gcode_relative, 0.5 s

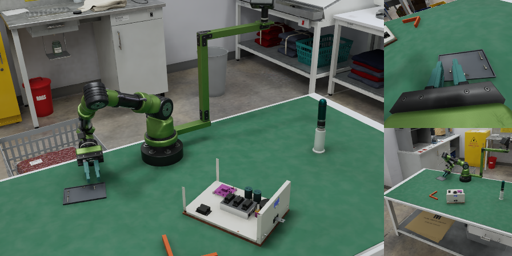R 76 -304 44, 88 -19 -43, -20 -98 0, 24. Camera 1417 -569 905, -79 40 -46, 47 88 -4

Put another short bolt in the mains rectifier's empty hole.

G91 G1 X-1.2 Y0.1 Z-8.4 A0.2 B-0.2 C-0.3 S24.2
